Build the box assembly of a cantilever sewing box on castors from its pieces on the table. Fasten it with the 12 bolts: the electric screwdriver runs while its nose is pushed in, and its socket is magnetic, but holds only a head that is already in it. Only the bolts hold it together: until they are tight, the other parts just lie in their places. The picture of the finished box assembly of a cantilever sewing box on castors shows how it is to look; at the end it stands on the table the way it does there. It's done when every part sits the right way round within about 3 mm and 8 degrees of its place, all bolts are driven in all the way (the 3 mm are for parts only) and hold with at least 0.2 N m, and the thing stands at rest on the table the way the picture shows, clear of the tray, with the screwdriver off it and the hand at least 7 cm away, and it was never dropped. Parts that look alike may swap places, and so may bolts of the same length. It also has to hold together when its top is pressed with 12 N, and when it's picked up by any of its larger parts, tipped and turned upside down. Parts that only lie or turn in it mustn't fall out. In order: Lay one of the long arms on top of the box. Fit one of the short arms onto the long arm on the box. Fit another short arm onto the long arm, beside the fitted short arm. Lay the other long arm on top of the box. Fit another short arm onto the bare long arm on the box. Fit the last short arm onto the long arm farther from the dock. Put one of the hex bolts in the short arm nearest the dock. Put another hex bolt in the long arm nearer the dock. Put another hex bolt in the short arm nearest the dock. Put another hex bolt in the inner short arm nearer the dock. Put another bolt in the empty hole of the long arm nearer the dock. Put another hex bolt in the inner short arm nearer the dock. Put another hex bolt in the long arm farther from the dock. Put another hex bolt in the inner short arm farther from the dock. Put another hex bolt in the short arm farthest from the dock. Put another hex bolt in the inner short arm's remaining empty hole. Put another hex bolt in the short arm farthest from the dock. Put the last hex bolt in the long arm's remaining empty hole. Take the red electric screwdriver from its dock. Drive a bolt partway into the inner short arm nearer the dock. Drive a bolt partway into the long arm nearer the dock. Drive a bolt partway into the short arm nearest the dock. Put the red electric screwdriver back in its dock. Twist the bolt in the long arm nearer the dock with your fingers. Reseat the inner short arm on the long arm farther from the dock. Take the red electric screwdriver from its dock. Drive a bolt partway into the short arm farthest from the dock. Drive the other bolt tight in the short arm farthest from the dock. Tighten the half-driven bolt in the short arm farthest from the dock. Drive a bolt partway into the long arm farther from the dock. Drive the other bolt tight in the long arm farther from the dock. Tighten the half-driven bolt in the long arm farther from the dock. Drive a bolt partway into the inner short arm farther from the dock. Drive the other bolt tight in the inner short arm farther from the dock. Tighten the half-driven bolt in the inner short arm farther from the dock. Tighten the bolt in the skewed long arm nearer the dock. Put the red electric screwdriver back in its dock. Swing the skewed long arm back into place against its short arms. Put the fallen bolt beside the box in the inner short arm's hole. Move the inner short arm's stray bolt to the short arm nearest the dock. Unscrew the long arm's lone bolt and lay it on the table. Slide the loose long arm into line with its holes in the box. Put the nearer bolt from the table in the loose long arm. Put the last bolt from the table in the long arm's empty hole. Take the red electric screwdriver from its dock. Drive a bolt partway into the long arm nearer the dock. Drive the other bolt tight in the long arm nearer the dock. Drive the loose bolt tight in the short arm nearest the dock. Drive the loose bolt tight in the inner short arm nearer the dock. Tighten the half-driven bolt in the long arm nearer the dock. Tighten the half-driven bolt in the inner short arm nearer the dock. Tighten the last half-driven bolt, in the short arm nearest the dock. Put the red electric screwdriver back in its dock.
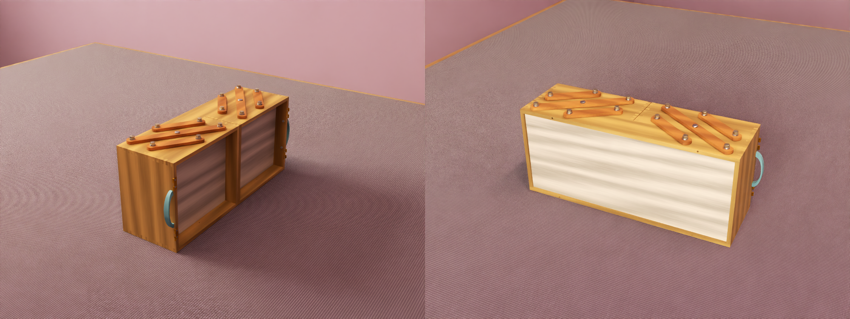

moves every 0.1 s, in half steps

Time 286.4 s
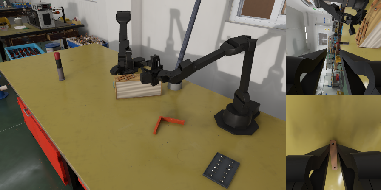C530 R467665569497600503587504452012 L500604499436510576502599488026

R498436479492502499500 L467482540503502508500
R498412475490502493500 L460486550
R497394472491502490500 L459486552501504507500
R500380470493504482500 L463484543
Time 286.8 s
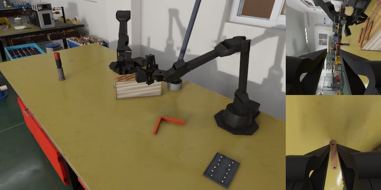C530 R467654568501600502587500451012 L495605505437509577501599489026

R506374463494506475500 L469482534
R514372454491506465500 L479478523
R518372445488508458500
R523376434483508449500
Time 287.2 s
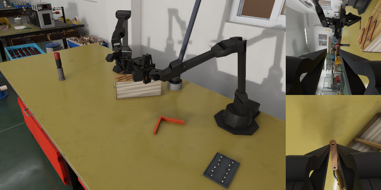C530 R469637562520598501584483449012 L492606508437510577500599488026

R527380424478510442500
R532392414470510434500 L496476505
R536402404464512429500
R536412400456514428500
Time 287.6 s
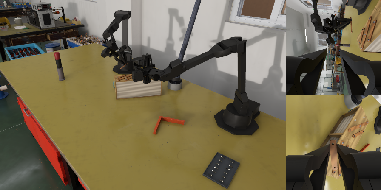C530 R475622549552584486569449449012 L492606508437510577501599488026

R535420397449518429500
R534426395441522432500
R534430395437526435500
R538438401437530441500
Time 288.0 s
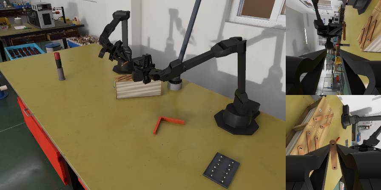C530 R481612534575552459540415466012 L492606508437510577501599488026

R538440405437534446500
R541442409440534453500
R545448413447532461500
R542454425458526471500
